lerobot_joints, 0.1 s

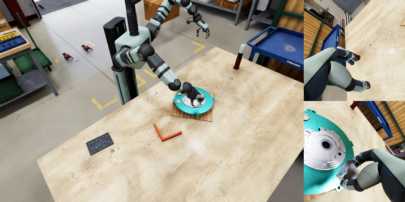R joints 128 15 -7 77 -37 -30 -46, 599 -219 117, 0 0 -100, 59 81 0, 40, tips 13 12 105, 20 64 105, 6 65 105, -9 36 46. L joints 164 56 45 117 70 -12 -36, 457 302 282, 0 1 -100, -100 -1 0, 55, tips 13 -5 105, 20 -73 105, 6 -73 105, -9 -34 55. Torso joints 629. Base. Camera 776 -1027 983, -36 59 -72, 88 46 -7
{"right_j1.pos": 127.6, "right_j2.pos": 15.0, "right_j3.pos": -7.0, "right_j4.pos": 76.8, "right_j5.pos": -36.8, "right_j6.pos": -29.7, "right_j7.pos": -46.1, "right_grip.pos": 50, "right_thumb_x.pos": 13.0, "right_thumb_y.pos": 11.6, "right_thumb_z.pos": 104.5, "right_index_x.pos": 19.8, "right_index_y.pos": 64.4, "right_index_z.pos": 105.5, "right_middle_x.pos": 5.6, "right_middle_y.pos": 64.5, "right_middle_z.pos": 105.0, "right_ring_x.pos": -9.1, "right_ring_y.pos": 36.3, "right_ring_z.pos": 46.4, "left_j1.pos": 164.2, "left_j2.pos": 56.5, "left_j3.pos": 45.1, "left_j4.pos": 116.7, "left_j5.pos": 70.2, "left_j6.pos": -11.9, "left_j7.pos": -35.5, "left_grip.pos": 69, "left_thumb_x.pos": 12.7, "left_thumb_y.pos": -5.3, "left_thumb_z.pos": 104.6, "left_index_x.pos": 20.1, "left_index_y.pos": -73.3, "left_index_z.pos": 105.3, "left_middle_x.pos": 5.5, "left_middle_y.pos": -73.2, "left_middle_z.pos": 105.2, "left_ring_x.pos": -8.7, "left_ring_y.pos": -34.0, "left_ring_z.pos": 55.3, "t1.pos": 628.8, "forward.pos": 0.0, "left.pos": 0.0, "turn_left.pos": 0.0}

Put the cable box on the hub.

{"right_j1.pos": 123.8, "right_j2.pos": 13.5, "right_j3.pos": -4.3, "right_j4.pos": 72.1, "right_j5.pos": -39.7, "right_j6.pos": -32.9, "right_j7.pos": -48.5, "right_grip.pos": 31, "right_thumb_x.pos": 14.6, "right_thumb_y.pos": 29.7, "right_thumb_z.pos": 101.5, "right_index_x.pos": 18.9, "right_index_y.pos": 54.2, "right_index_z.pos": 103.3, "right_middle_x.pos": 5.3, "right_middle_y.pos": 57.0, "right_middle_z.pos": 102.9, "right_ring_x.pos": -8.6, "right_ring_y.pos": 35.9, "right_ring_z.pos": 46.7, "left_j1.pos": 164.3, "left_j2.pos": 56.5, "left_j3.pos": 45.1, "left_j4.pos": 116.7, "left_j5.pos": 70.2, "left_j6.pos": -11.9, "left_j7.pos": -35.5, "left_grip.pos": 69, "left_thumb_x.pos": 12.8, "left_thumb_y.pos": -6.0, "left_thumb_z.pos": 104.6, "left_index_x.pos": 20.1, "left_index_y.pos": -73.9, "left_index_z.pos": 105.5, "left_middle_x.pos": 5.5, "left_middle_y.pos": -74.2, "left_middle_z.pos": 105.2, "left_ring_x.pos": -8.7, "left_ring_y.pos": -34.0, "left_ring_z.pos": 55.4, "t1.pos": 628.8, "forward.pos": 0.0, "left.pos": 0.0, "turn_left.pos": 0.0}
